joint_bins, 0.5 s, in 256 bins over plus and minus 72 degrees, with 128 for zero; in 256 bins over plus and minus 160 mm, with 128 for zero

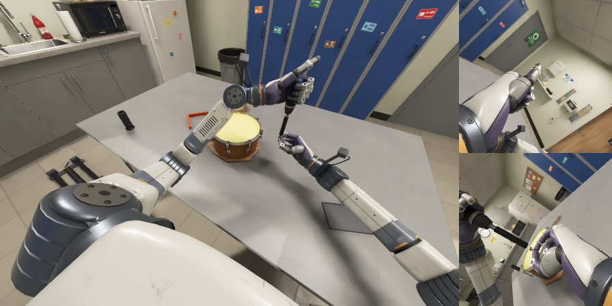R joints 54 22 -74 79 -1 23 154, 572 121 166, -34 93 14, 94 34 1, 0, tips 18 41 105, 19 54 107, 7 45 63, -10 43 56, -22 42 51. L joints 40 29 -19 106 96 -41 52, 563 54 376, -17 -98 10, -98 16 -14, 0, tips 66 -95 80, 22 -36 67, 5 -33 65, -11 -31 63, -27 -37 69. Torso joints 608. Base. Head 32 48. Camera 117 42 559, 57 36 -74, 54 -84 0

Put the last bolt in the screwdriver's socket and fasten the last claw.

128 128 128 128 128 128 128 1 128 128 128 128 128 128 128 128 128 128 128 128 128 128 128 127 128 128 128 129 128 127 0 128 128 128 128 128 128 128 128 128 128 128 128 128 128 128 128 128 128 128 128 128
